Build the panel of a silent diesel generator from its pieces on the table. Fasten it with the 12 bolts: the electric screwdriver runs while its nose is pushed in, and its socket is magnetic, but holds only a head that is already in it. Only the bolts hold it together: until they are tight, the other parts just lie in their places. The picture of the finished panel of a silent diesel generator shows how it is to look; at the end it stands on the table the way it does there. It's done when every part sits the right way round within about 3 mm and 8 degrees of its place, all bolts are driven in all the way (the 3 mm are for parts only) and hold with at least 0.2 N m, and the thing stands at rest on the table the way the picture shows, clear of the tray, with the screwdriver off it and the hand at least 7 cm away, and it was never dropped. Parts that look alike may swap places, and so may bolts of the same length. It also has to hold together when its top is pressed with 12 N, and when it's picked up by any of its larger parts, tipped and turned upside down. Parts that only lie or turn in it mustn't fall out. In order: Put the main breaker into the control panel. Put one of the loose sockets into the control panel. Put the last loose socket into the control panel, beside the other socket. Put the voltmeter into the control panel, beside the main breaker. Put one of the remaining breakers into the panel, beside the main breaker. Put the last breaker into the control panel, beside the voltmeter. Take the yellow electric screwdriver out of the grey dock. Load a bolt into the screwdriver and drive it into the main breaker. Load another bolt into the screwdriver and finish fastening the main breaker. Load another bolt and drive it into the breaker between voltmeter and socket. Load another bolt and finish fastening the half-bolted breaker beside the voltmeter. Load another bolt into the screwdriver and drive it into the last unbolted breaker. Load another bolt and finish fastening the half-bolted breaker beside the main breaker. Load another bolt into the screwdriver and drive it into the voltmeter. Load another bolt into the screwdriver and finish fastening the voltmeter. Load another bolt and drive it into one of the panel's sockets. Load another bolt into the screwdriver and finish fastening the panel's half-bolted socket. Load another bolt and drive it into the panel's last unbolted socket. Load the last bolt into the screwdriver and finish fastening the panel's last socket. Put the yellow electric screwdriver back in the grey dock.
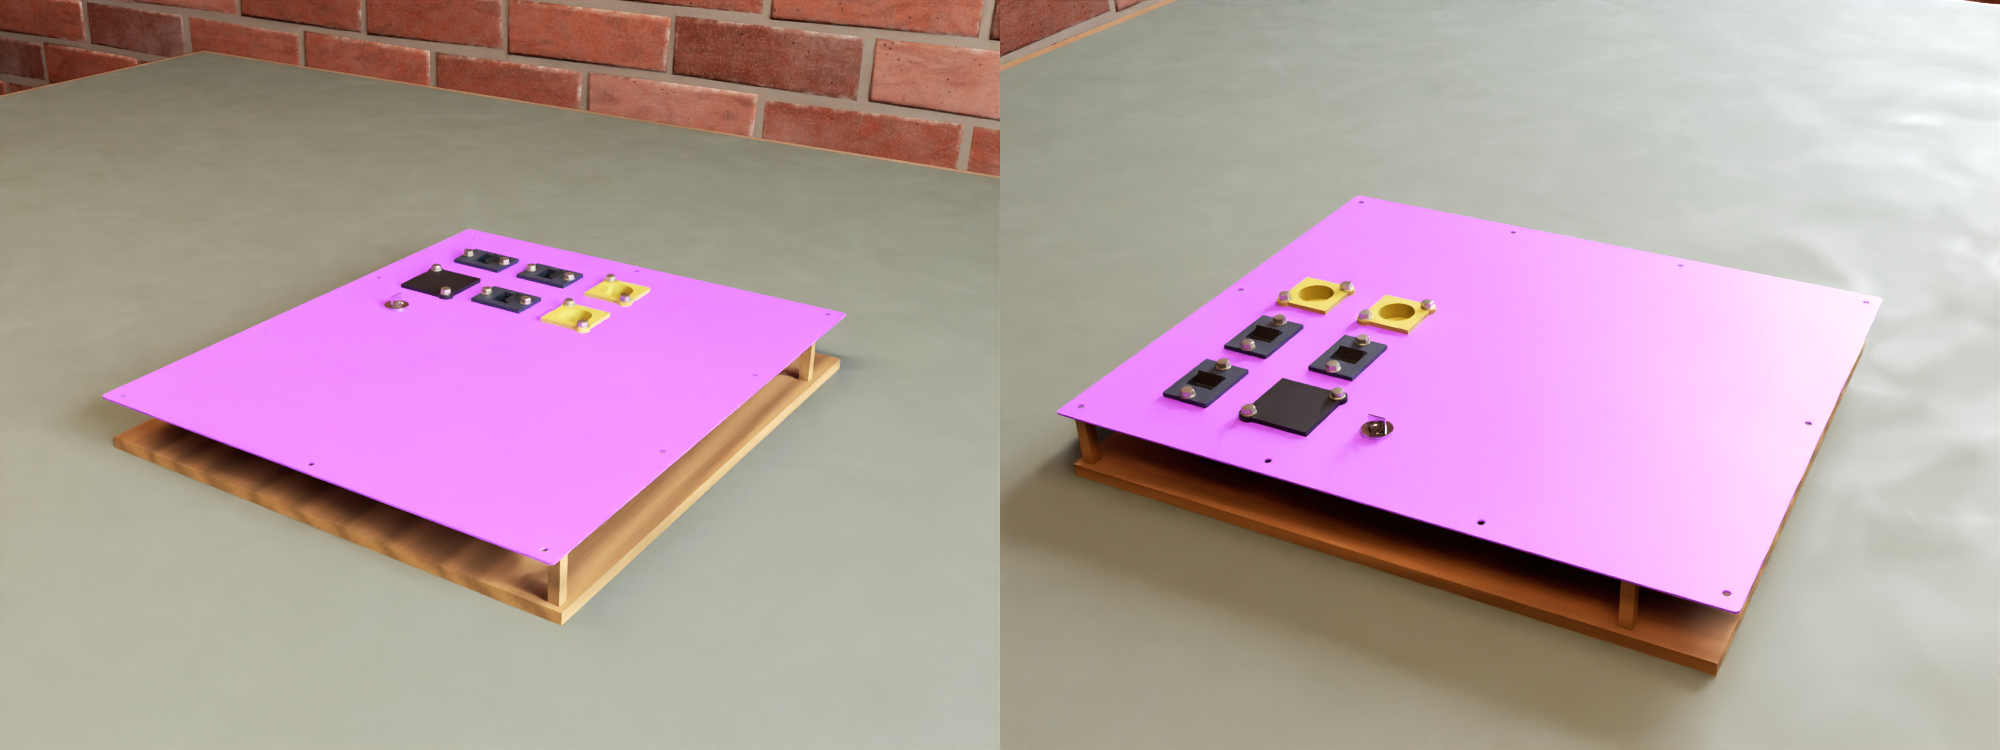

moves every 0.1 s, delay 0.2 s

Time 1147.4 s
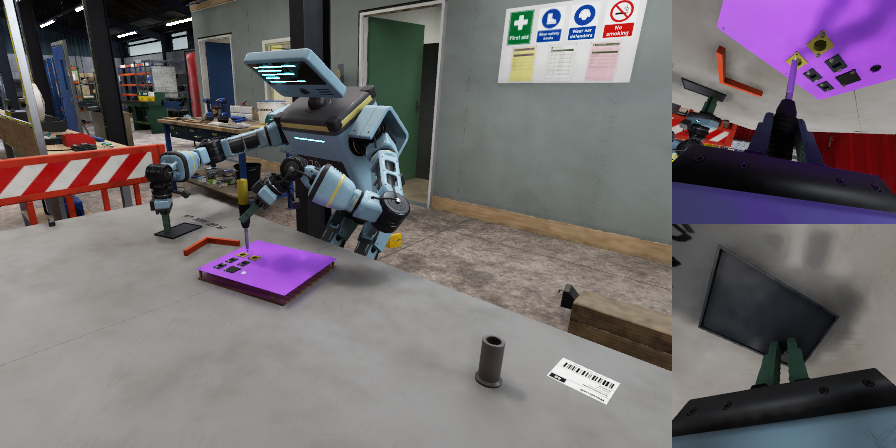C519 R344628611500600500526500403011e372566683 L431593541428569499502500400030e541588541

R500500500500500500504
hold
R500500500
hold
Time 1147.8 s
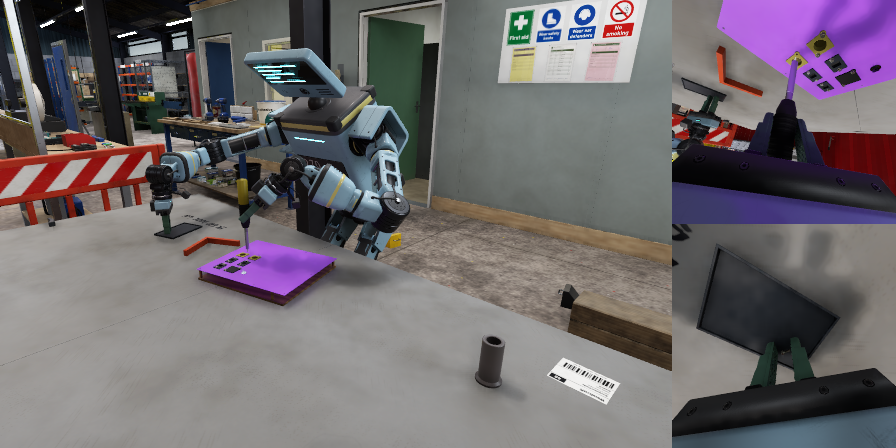C519 R344629611500600500526500403015e372566682 L431593541428569499502500400030e541588541

hold
hold
hold
hold
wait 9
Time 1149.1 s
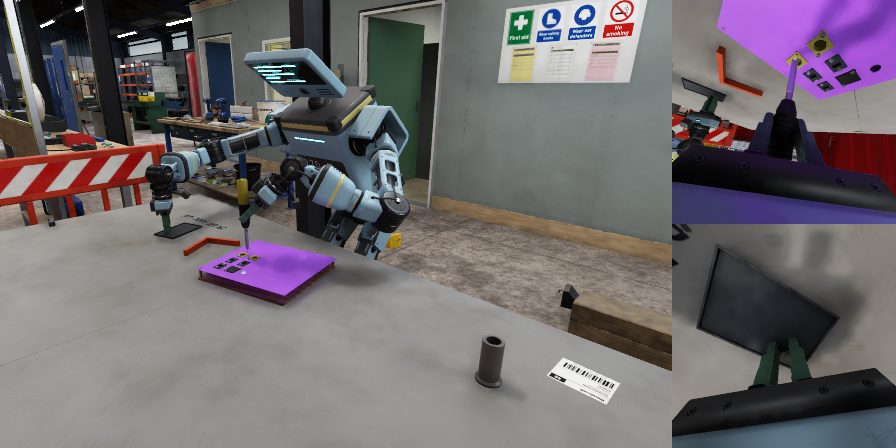C519 R344629611500600500526500403015e372566682 L431593541428569499502500400030e541588541

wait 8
R500499500
R500497501
R500494501500503500500
R500492500500507500500
R500492499500513500500
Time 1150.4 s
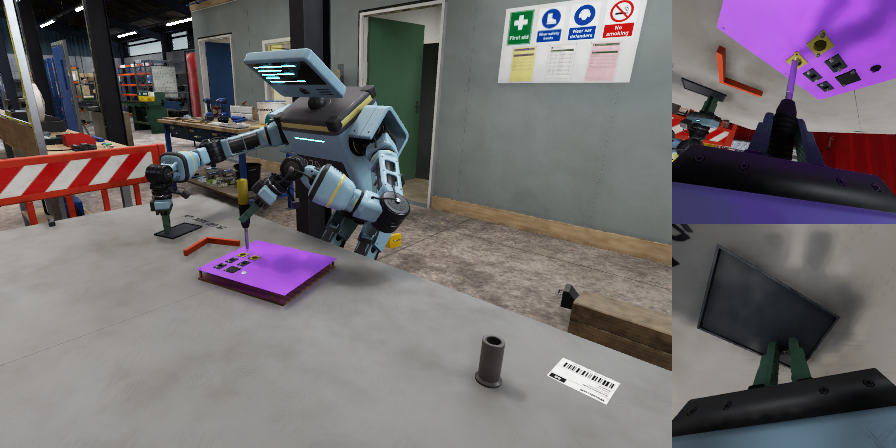C519 R344629611500600500526500403015e372566683 L431593541428569499502500400030e541588541

R500493499500520500500
R500495500500526500500
R500496500500531500500
R500497499500533500500
